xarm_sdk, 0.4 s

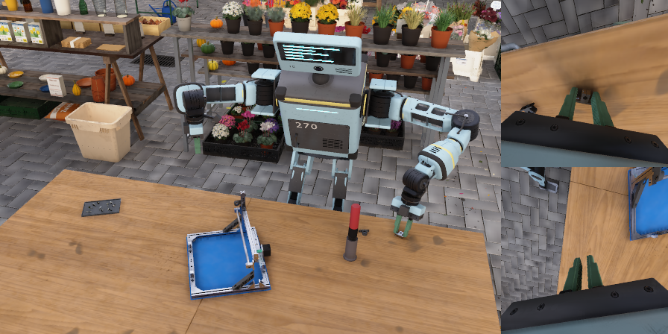R 495 -402 262, -2 0 -100, 90 43 -2, 11. L 481 383 14, 24 -11 -96, 41 91 0, 27. Base. Camera 1998 261 1190, -81 -25 -53, -28 96 -2
right.set_servo_cartesian([494.7, -402.1, 261.7, -179.0, -0.3, 115.3])
right.set_gripper_position(85)
left.set_servo_cartesian([480.9, 382.6, 14.2, 179.9, 15.2, 155.7])
left.set_gripper_position(209)
base.move(0.0, 0.0, 0.0)

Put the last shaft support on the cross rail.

left.set_servo_cartesian([480.4, 383.5, 15.2, 179.9, 15.2, 155.7])
left.set_gripper_position(0)
